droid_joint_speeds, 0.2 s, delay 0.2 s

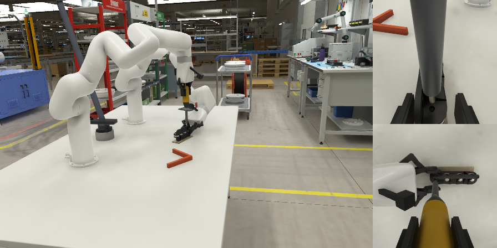R joints 170 -37 -105 90 -36 80 -89, 454 66 254, 1 1 -100, -39 -92 -1, 35. L joints 31 41 -27 114 76 91 -157, 456 78 45, -36 -85 -39, -92 40 0, 44. Camera 764 -1432 507, -20 94 -27, 98 19 -4

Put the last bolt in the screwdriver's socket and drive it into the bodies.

[0.00, 0.00, 0.00, 0.00, 0.00, 0.00, 0.00, 1.00, 0.00, 0.00, 0.00, -0.01, 0.00, 0.01, 0.00, 0.96]
